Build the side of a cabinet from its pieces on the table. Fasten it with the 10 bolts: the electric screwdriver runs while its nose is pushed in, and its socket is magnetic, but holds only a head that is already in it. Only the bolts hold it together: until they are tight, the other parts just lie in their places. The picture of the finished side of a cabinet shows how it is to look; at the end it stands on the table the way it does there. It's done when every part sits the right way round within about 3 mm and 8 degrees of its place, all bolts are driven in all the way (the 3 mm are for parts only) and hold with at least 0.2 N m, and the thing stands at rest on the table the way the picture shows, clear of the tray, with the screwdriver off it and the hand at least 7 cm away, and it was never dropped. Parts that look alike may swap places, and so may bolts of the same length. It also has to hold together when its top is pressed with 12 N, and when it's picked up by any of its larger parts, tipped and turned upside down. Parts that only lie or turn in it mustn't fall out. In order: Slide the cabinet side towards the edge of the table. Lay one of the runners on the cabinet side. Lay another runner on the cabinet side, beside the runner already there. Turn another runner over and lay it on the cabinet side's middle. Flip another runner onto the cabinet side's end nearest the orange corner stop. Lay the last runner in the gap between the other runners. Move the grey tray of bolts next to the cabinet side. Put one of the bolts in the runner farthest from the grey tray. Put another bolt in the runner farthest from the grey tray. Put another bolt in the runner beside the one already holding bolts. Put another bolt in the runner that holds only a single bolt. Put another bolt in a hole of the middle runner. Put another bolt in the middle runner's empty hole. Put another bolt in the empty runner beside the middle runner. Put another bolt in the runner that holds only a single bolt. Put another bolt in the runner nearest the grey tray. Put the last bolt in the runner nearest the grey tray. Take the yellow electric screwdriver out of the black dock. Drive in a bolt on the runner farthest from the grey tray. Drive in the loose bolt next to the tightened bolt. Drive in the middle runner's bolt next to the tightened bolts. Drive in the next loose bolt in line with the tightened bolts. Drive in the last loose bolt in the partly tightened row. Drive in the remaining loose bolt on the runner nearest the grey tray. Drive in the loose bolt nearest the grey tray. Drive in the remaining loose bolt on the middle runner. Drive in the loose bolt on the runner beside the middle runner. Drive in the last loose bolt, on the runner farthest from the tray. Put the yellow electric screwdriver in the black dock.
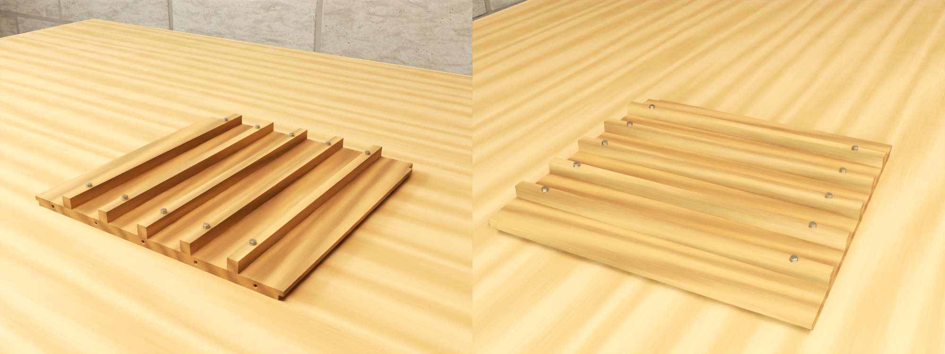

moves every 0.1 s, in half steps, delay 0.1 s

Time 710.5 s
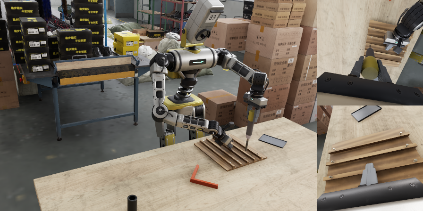C523 R615717621561571534549499413000e511665612 L627661593500600500454500589036e649629658

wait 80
R497512500
hold
hold
hold
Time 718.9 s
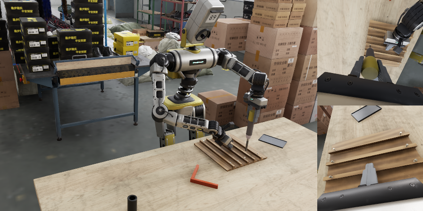C523 R615717621561571534549499413000e511665612 L627661593500600500454500589036e649629658

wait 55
L501504501
L503516503
L504524504
L503526503
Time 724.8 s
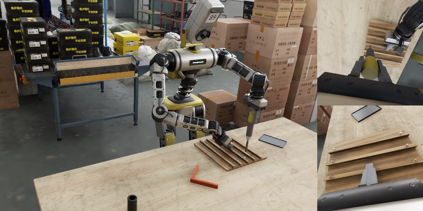C523 R615717621561571534549499413000e511665612 L627664594500600500454500589036e650630658

L500524500
L501520499
L500514500
L500510500
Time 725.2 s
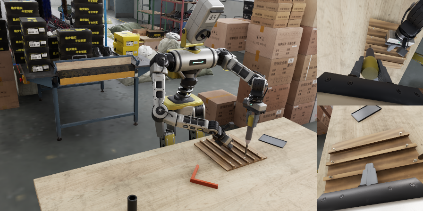C523 R615717621561571534549499413000e511665612 L628669594500600500454500589036e650632660

L500506500
L500506500
L501506499
L501506499
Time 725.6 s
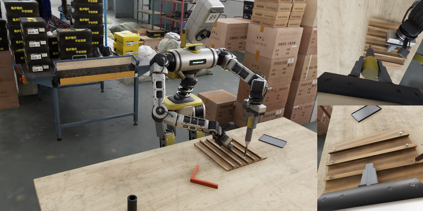C523 R615717621561571534549499413000e511665612 L627671594500600500454500589036e650633660

L501506499
L500506500
L500506500
L500508500
